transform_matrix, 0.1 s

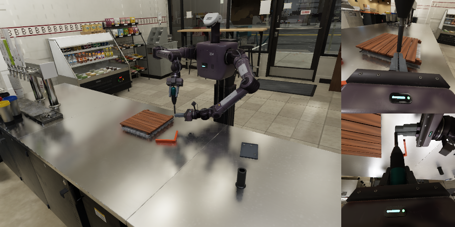R 539 16 246, 50 29 -82, -50 86 0, 36. L 523 19 88, 49 -86 -13, -87 -50 0, 2. Base. Camera 1479 1051 751, -60 -68 -42, -73 68 -6
right matrix: -0.708 -0.504 0.496 0.539 -0.410 0.864 0.293 0.016 -0.576 0.004 -0.818 0.246; gripper: 0.036
left matrix: 0.063 -0.867 0.495 0.523 -0.111 -0.499 -0.859 0.019 0.992 -0.001 -0.128 0.088; gripper: 0.002
base: 0.000 0.000 0.000

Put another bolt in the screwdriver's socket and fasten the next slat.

right matrix: -0.711 -0.503 0.491 0.538 -0.411 0.864 0.290 0.016 -0.571 0.004 -0.821 0.240; gripper: 0.026
left matrix: 0.061 -0.866 0.496 0.523 -0.106 -0.500 -0.860 0.019 0.993 -0.001 -0.122 0.089; gripper: 0.000
